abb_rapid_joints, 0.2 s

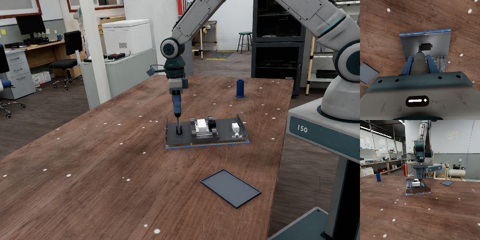R joints 55 42 2 94 -2 45 -21, 393 -441 129, 0 0 -100, -51 -86 0, 34. Torso joints 525. Base. Camera 864 394 497, -45 -80 -40, -85 52 -7
MoveAbsJ [54.8,41.5,2.5,94.0,-2.2,44.6,-20.6], vmax, fine, tool0;
g_MoveTo 34.1;
Set_torso [524.7];
Set_base [0.0,0.0,0.0];

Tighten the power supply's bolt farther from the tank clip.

MoveAbsJ [54.7,42.0,2.4,93.7,-2.2,44.3,-20.5], vmax, fine, tool0;
g_MoveTo 0.1;
Set_base [0.1,0.0,0.0];
